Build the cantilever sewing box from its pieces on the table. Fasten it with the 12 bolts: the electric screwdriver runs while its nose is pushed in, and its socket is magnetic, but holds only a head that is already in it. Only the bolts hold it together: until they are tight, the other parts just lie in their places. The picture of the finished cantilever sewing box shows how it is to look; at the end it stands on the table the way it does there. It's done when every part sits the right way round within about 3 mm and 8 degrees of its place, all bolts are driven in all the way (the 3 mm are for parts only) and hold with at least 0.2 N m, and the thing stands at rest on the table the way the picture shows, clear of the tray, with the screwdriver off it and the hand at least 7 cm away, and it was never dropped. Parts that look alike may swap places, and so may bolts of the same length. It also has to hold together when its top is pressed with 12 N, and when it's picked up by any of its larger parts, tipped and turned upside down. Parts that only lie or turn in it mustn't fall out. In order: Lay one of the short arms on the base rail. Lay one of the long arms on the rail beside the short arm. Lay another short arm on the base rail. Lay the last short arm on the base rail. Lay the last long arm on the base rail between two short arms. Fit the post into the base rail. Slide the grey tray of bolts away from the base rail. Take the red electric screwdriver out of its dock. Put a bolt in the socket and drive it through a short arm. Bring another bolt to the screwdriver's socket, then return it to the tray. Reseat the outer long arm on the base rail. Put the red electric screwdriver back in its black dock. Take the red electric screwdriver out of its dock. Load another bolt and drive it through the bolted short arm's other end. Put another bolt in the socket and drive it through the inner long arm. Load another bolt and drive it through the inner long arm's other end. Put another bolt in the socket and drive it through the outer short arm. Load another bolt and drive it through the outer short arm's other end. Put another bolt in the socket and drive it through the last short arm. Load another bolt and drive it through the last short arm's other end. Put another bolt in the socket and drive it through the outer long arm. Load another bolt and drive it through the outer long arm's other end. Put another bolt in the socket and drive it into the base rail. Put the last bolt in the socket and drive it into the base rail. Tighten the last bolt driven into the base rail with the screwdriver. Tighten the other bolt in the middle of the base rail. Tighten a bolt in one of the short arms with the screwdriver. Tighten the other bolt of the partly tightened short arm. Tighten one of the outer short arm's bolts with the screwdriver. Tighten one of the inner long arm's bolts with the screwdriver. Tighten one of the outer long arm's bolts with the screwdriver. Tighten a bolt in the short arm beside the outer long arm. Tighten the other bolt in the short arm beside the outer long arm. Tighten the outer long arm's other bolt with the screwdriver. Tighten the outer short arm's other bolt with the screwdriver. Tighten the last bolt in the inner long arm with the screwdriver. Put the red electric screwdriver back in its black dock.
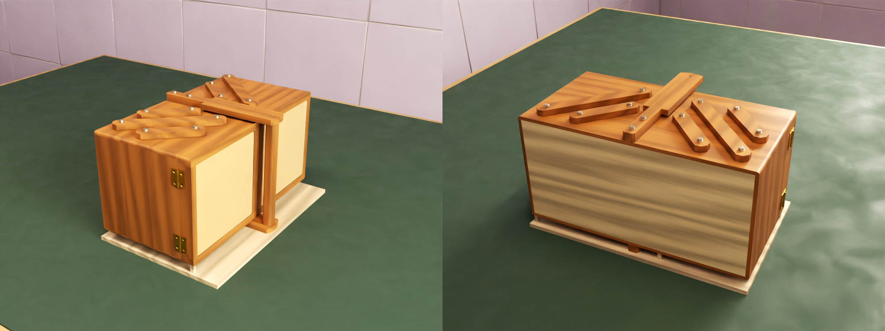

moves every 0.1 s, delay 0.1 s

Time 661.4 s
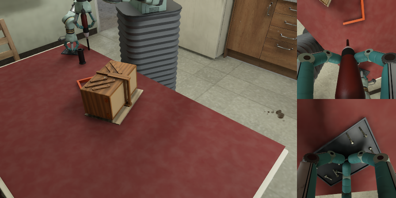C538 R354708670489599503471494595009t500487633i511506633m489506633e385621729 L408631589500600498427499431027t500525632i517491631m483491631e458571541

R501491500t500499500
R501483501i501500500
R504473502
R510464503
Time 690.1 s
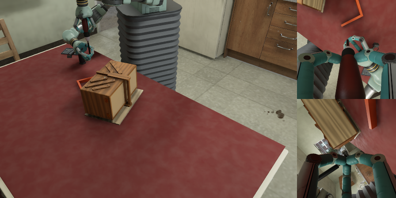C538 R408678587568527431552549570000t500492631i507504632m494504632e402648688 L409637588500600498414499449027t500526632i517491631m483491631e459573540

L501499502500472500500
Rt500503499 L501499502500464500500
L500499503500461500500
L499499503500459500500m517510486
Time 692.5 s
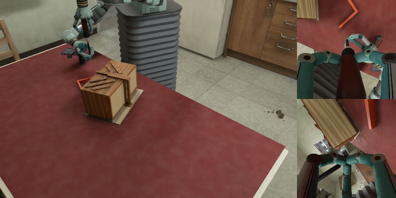C538 R408678587568527431552549570000t500492632i507504633m494505632e402649688 L409638588500600498406499467027t500526632i517491631m483491631e459573540

hold
Rt500504498i494497496m504496497
Rt500504497i494496495m505496496
Rt500505497i493496495
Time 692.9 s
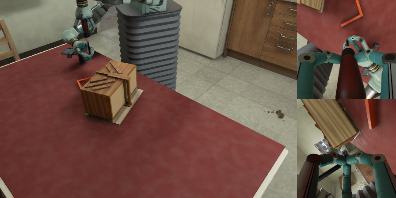C538 R408678587568527431552549570000t500492632i507504633m494505632e402649688 L409638588500600498414499449027t500526632i517491631m483491631e458573540

Rt500506496i492496494m506495495
hold
hold
hold
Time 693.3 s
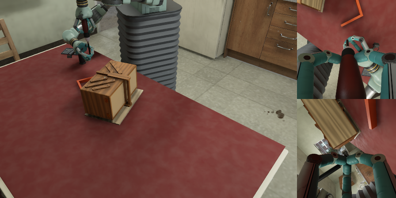C538 R408678587568527431552549570000t500493632i507504633m494505632e402649688 L409638588500600498414499449027t500526632i517491631m483491631e458573540

hold
hold
hold
hold
hold
Ri493496495
hold
hold
hold
hold
hold
hold
hold
hold
Lm517510487
hold
hold
hold
hold
Rt500506495
Rm505494495
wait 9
Ri493496496
hold
hold
Rt500507495
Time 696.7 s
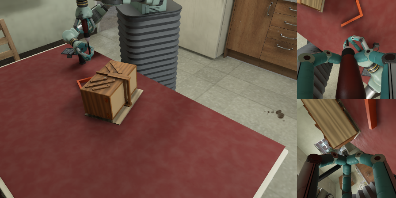C538 R408678587568527431552549570000t500493632i507504633m494505632e402649688 L409638588500600498414499449027t500526632i517491631m483491631e458573540

hold
hold
hold
hold
hold
hold
hold
hold
Rt500507494
hold
Rm505494496
hold
hold
hold
hold
Ri494497496
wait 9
L500498501
L500497502500495500500
L500497502500480500500
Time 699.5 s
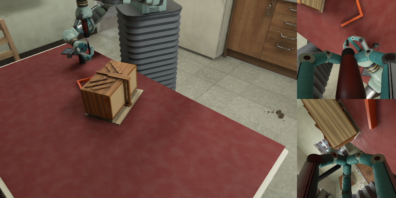C538 R408678587568527431552549570000t500493632i507504633m494504633e402649688 L409638588500600498414499449027t500526632i517491631m483491631e458573540

L500497503500464500500i482512484
L500497503500451500500
L500498503500457500500t500485491
L500498502500489500500
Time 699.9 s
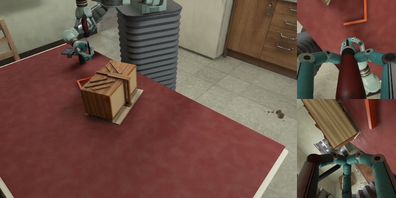C538 R408677587568527431552549570000t500493632i507504633m494504633e402649688 L408638588501600498436499423027t500526632i517491631m483491631e458575540

L501498501500526500500
L501498500500555501500
L502498499500570501500
L502497499500575501500
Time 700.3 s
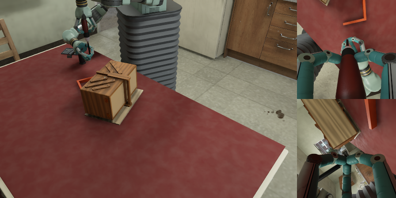C538 R408678587568527431552549570000t500493632i507504633m494504633e402649688 L408638588500600498417499445027t500526632i517491631m483491631e458574540

Rm504494496 L501497499499563500500
L501497501500524500500
Ri493496494 L501498502500482500500
L500498503500448501500
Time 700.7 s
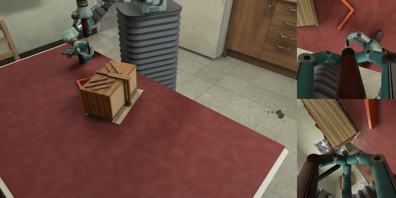C538 R408677587568527431552549570000t500493632i507504633m494504633e402649688 L409638588500600498401499487027t500526632i517491631m483491631e459572540

L499498503500432500500
L500498503500426500500
L499498503500437500500
L501499502500476500500
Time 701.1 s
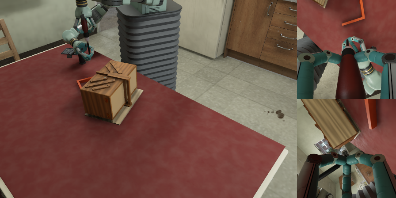C538 R408678587568527431552549570000t500493632i507504633m494504633e402649688 L408638588501600498435499424027t500526632i517491631m483491631e457575540

L501499501499518500500
L502498500499552500500
L502498500499568500500
L502498500500574500500
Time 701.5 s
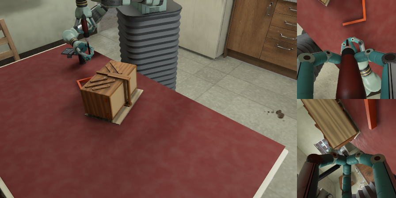C538 R408678587568527431552549570000t500493632i507504633m494504633e402649688 L408638588500600498416499445027t500526632i517491631m483491631e458574540

L501498500500563500500
Rt500506495i494496495m503495497 L501498501500524501500e501495501
Rt500505496i496497496m502496498 L501498502500482501500
L501498503500448501500
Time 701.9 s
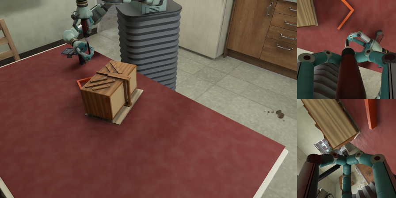C538 R408678587568527431552549570000t500493632i507504633m494504633e402649688 L408638588499600498401499487027t500526632i517491631m483491631e459572540

L500498503500432500500
L500498503500426500500
L500499503500435500500
L500499502500469500500
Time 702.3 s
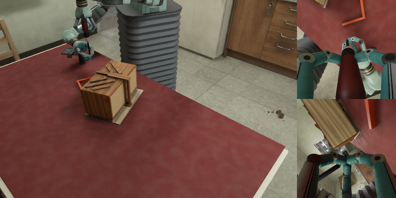C538 R408678587568527431552549570000t500493632i507504633m494504633e402649688 L408638588501600498429499430027t500526632i517491631m483491631e458574540

L501499501500506500500
L502499501500536500500
L502499501500545500500
L502499501500536500500
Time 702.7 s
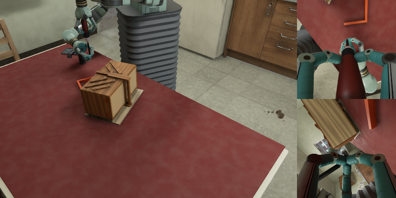C538 R408678587568527431552549570000t500493632i507504633m494505633e402649688 L408638588501600498430499429027t500526632i517491631m483491631e458575540

hold
Ri495497496
hold
hold
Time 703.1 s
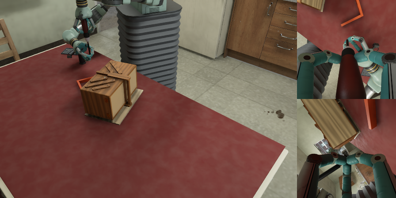C538 R408678587568527431552549570000t500493632i507504633m494505633e402649688 L408638588501600498414500448027t500526632i517491631m483491631e458574540

hold
Ri495497497
hold
hold
hold
hold
hold
hold
Ri495498497
hold
hold
hold
hold
hold
Lt500485490
hold
hold
hold
hold
hold
hold
hold
hold
Ri496498497
hold
hold
hold
Li483512485
hold
hold
hold
hold
Ri496498498
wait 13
Li482511485
Lm516511488
Ri496499498
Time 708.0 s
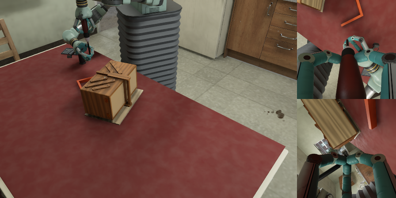C538 R408678587568527431552549570000t500493632i507504633m494505633e402649688 L409638588501600498414500449027t500526632i517491631m483491631e458574540

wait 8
Li483512485
hold
hold
hold
hold
hold
hold
L501498501
hold
L502498501
L502498501
L502498500
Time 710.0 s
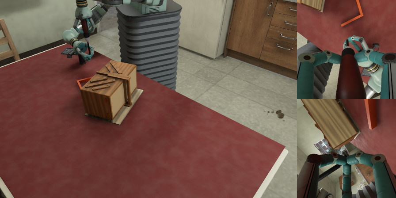C538 R408678587568527431552549570000t500493632i507504633m494505633e402649688 L409638588501600498414500449027t500526632i517491631m483491631e458574540

hold
L501498502
hold
L501498502
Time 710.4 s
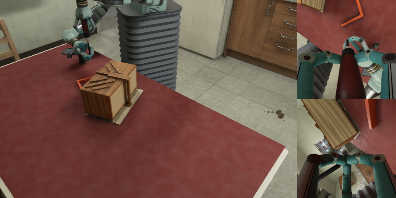C538 R408678587568527431552549570000t500493632i507504633m494505633e402649688 L409638588501600498414500449027t500526632i517491631m483491631e459574540

L500498501
L500498500
hold
L500499501
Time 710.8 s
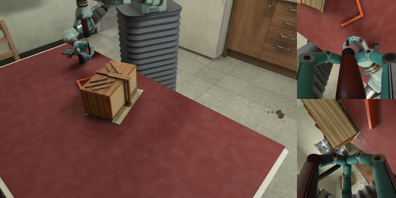C538 R408678587568527431552549570000t500493632i507504633m494505633e402649688 L409638588501600498414500449027t500526632i517491631m483491631e458574540

L501499502499500501500
hold
hold
Ri497498498 L500498502
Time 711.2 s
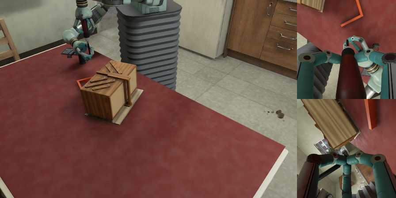C538 R408678587568527431552549570000t500493632i507504633m494505633e402649688 L409638588500600498414499449027t500526632i517491631m483491631e458574540

L500499502
hold
hold
hold
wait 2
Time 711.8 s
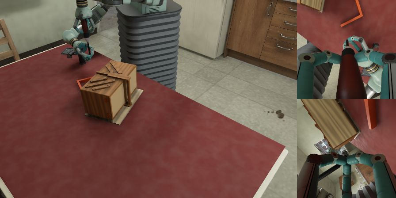C538 R408678587568527431552549570000t500493632i507504633m494505633e402649688 L409638588500600498414499449027t500526632i517491631m483491631e458574540

hold
hold
hold
hold
hold
hold
hold
hold
Ri496498498
hold
hold
hold
hold
hold
hold
hold
hold
hold
hold
hold
hold
hold
hold
hold
hold
hold
hold
hold
hold
hold
hold
hold
Lm516510488
Rm502497498
hold
hold
hold
hold
hold
hold
hold
hold
hold
Lt500485489
hold
hold
hold
hold
Li483512486
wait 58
Lm516511489
hold
hold
hold
Lt500484489
hold
hold
hold
hold
hold
hold
hold
hold
hold
hold
hold
hold
hold
hold
hold
hold
hold
hold
hold
hold
hold
hold
hold
hold
hold
hold
hold
hold
hold
hold
hold
Ri496497498
hold
hold
hold
hold
hold
hold
hold
hold
L500497501
L500496501
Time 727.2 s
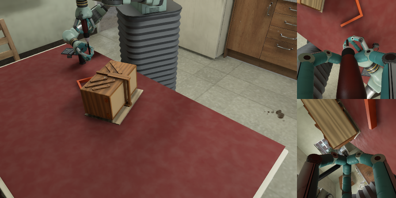C538 R408678587568527431552549570000t500493632i507504633m494505633e402649688 L409638588500600498414499449027t500526632i517491631m483491631e458574540

L500495501
L500494502
R501498502 L500493502
hold
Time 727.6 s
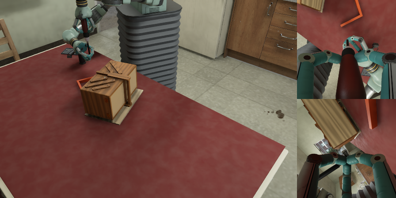C538 R408677587568527431552549570000t500493632i507504633m494505633e402649688 L408637588500600498414499449027t500526632i517491631m483491631e458573540

R501499502m503497498 Lm515511488
Rt500506495i496497497m504497497
Ri495497497m505496497 L501497501
Rt500507494i494496496m506496496
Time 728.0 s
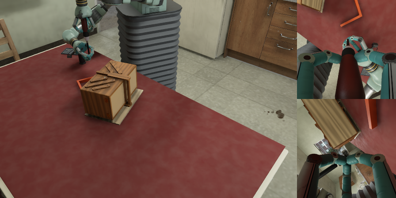C538 R408677587568527431552549570000t500493632i507504633m494505633e402649688 L408637588500600497414499449026t500526632i517491631m483491631e458573540

hold
Ri494497496
hold
hold
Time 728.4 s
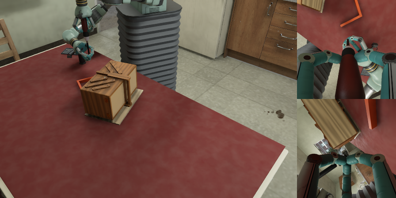C538 R408678587568527431552549570000t500493632i507504633m494505633e402649688 L408637588500600497414499449026t500526632i517491631m483491631e458573540

hold
hold
hold
hold
hold
hold
hold
Lm516511487
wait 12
Rm505495497
Lt500485490
Ri494498497
hold
hold
hold
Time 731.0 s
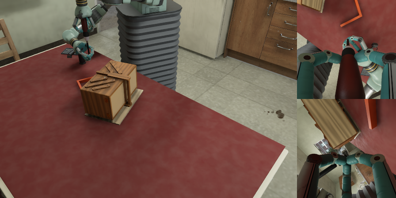C538 R408678587568527431552549570000t500493632i507504633m494504633e402649688 L408637588500600497414499449026t500526632i517491631m483491631e458573540

hold
hold
hold
hold
Lm516512487
hold
Rt500508493
hold
hold
hold
hold
hold
hold
hold
hold
hold
hold
hold
hold
hold
hold
hold
Lm516512486
hold
hold
Ri495498497
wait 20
L502495503
L502492504
L503488506501500499500
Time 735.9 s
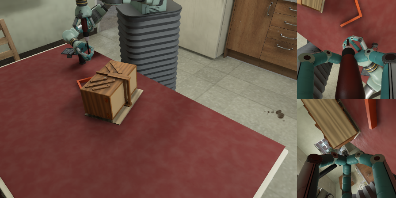C538 R408678587568527431552549570000t500493632i507504633m494504633e402649688 L408636588500600497414499449026t500526632i517491631m483491631e458573540

L503485507
L502485507
L502486506
L501490505
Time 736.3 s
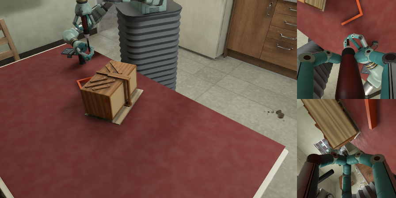C538 R408678587568527431552549570000t500493632i507504633m494504633e402649688 L409633589501600498414500449026t500526632i517491631m483491631e458571541

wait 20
Lm516512485
hold
hold
Lt500485491
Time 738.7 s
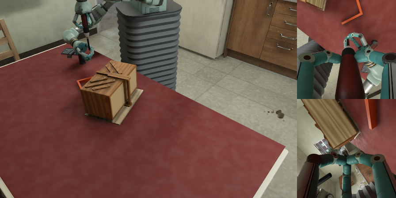C538 R408678587568527431552549570000t500493632i507504633m494504633e402649688 L409632590501600498414500449027t500526632i517491631m483491631e458570541

Ri495497497
hold
hold
hold
hold
hold
hold
hold
hold
hold
hold
hold
hold
hold
hold
hold
hold
hold
hold
hold
hold
hold
hold
hold
hold
hold
hold
hold
hold
hold
hold
hold
hold
hold
hold
hold
hold
Ri495498497
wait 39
Lm516513485
hold
hold
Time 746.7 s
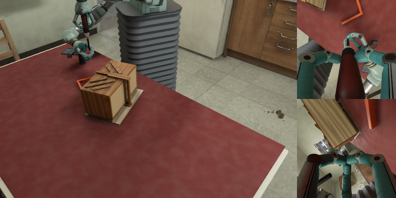C538 R408678587568527431552549570000t500493632i507504633m494504633e402649688 L409632590501600498414500449027t500526632i517491631m483492631e458570541

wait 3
Lm516512485
hold
Rt500508494
hold
hold
Rm505495496
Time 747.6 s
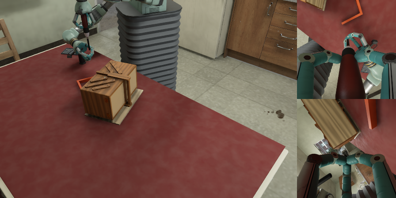C538 R408678587568527431552549570000t500493633i507504633m494504633e402649688 L409632590501600498414500449027t500526632i517491631m483492631e458570541

Ri495497497
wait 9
L501501501500491500500
L500506500500479500500i484512485
L499511498500467500500
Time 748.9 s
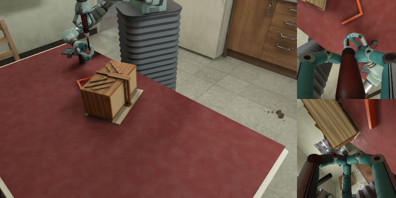C538 R408677587568527431552549570000t500493633i507504633m494505633e402649688 L409632590501600499416500446027t500526632i517491631m483492631e458570541

L499513497500461500500
L499511498500466500500
L501508500
L501504501
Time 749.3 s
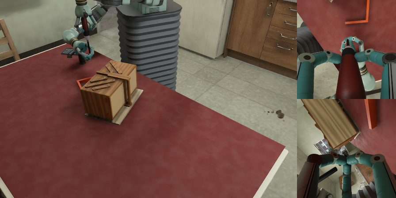C538 R408678587568527431552549570000t500493633i507504633m494505633e402649688 L408636589502600499442500418027t500526632i517491631m483492631e457575540

hold
hold
hold
hold
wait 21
